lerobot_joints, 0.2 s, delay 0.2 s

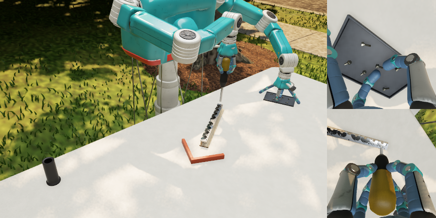R joints 80 11 -68 100 79 -97 15, 316 54 221, 0 1 -100, 6 100 0, 26, tips 0 -19 123, 20 0 122, 0 21 123, -19 0 123. L joints 41 58 -63 86 -111 69 -40, 441 377 5, 0 0 -100, 25 -97 0, 11, tips 0 12 111, 97 0 108, 0 -12 111, -96 0 108. Torso joints 495. Base. Camera 1002 -911 734, -64 56 -53, 66 75 0
{"right_j1.pos": 79.6, "right_j2.pos": 11.0, "right_j3.pos": -68.2, "right_j4.pos": 100.0, "right_j5.pos": 79.0, "right_j6.pos": -97.2, "right_j7.pos": 15.2, "right_grip.pos": 21, "right_thumb_x.pos": 0.0, "right_thumb_y.pos": -19.1, "right_thumb_z.pos": 122.9, "right_index_x.pos": 20.2, "right_index_y.pos": 0.0, "right_index_z.pos": 122.4, "right_middle_x.pos": 0.0, "right_middle_y.pos": 20.5, "right_middle_z.pos": 123.1, "right_ring_x.pos": -19.4, "right_ring_y.pos": 0.0, "right_ring_z.pos": 122.8, "left_j1.pos": 40.8, "left_j2.pos": 57.7, "left_j3.pos": -62.6, "left_j4.pos": 85.9, "left_j5.pos": -111.1, "left_j6.pos": 68.9, "left_j7.pos": -39.7, "left_grip.pos": 8, "left_thumb_x.pos": 0.0, "left_thumb_y.pos": 12.2, "left_thumb_z.pos": 111.3, "left_index_x.pos": 96.6, "left_index_y.pos": 0.0, "left_index_z.pos": 108.1, "left_middle_x.pos": 0.0, "left_middle_y.pos": -11.7, "left_middle_z.pos": 111.1, "left_ring_x.pos": -96.1, "left_ring_y.pos": 0.0, "left_ring_z.pos": 108.4, "t1.pos": 494.5, "forward.pos": 0.0, "left.pos": 0.0, "turn_left.pos": 0.0}

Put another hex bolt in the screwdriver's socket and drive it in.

{"right_j1.pos": 79.6, "right_j2.pos": 11.0, "right_j3.pos": -68.1, "right_j4.pos": 100.1, "right_j5.pos": 79.1, "right_j6.pos": -97.2, "right_j7.pos": 15.3, "right_grip.pos": 9, "right_thumb_x.pos": 0.0, "right_thumb_y.pos": 5.0, "right_thumb_z.pos": 108.8, "right_index_x.pos": -11.8, "right_index_y.pos": 1.0, "right_index_z.pos": 101.4, "right_middle_x.pos": -2.0, "right_middle_y.pos": -14.4, "right_middle_z.pos": 98.2, "right_ring_x.pos": 14.6, "right_ring_y.pos": 1.0, "right_ring_z.pos": 98.8, "left_j1.pos": 40.7, "left_j2.pos": 57.3, "left_j3.pos": -62.7, "left_j4.pos": 85.3, "left_j5.pos": -111.3, "left_j6.pos": 68.5, "left_j7.pos": -39.8, "left_grip.pos": 8, "left_thumb_x.pos": 0.0, "left_thumb_y.pos": 12.8, "left_thumb_z.pos": 111.3, "left_index_x.pos": 97.2, "left_index_y.pos": 0.0, "left_index_z.pos": 107.4, "left_middle_x.pos": 0.0, "left_middle_y.pos": -12.4, "left_middle_z.pos": 111.2, "left_ring_x.pos": -95.6, "left_ring_y.pos": 0.0, "left_ring_z.pos": 109.1, "t1.pos": 494.5, "forward.pos": 0.0, "left.pos": 0.0, "turn_left.pos": 0.0}
